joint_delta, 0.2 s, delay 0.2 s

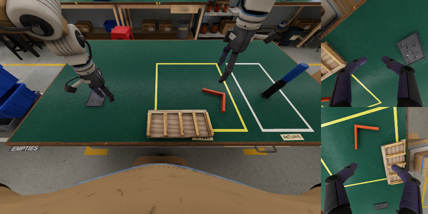R joints 139 15 -132 86 -67 45 -11, 441 -233 245, 0 -1 -100, -96 26 0, 84, tips 0 -51 146, 0 50 147. L joints 122 30 -116 108 -72 20 45, 390 241 142, 0 0 -100, 50 87 0, 35, tips 0 26 146, 0 -26 146. Torso joints 420. Base. Head 0 57. Camera 100 0 515, 54 0 -84, 0 -100 0

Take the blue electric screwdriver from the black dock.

R512491469464503533414506t500497500i500503500 L500500500500500500500501t500500500i500500500
